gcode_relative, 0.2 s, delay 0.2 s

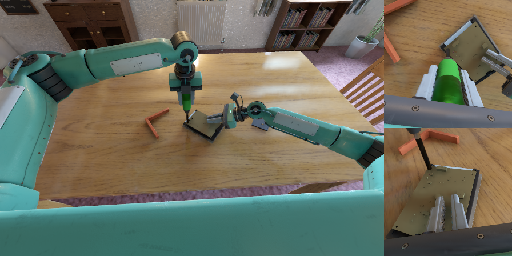R 563 -114 39, 23 84 -49, 97 -26 1, 11. L 559 -6 165, 0 -1 -100, 1 -100 1, 35. Base. Head -3 54. Camera 126 -5 583, 58 -3 -81, -5 -100 0

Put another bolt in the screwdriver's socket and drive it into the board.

T2 G91 G1 X0.0 Y0.0 Z-0.3 A0.0 B0.0 C0.0 S0.0
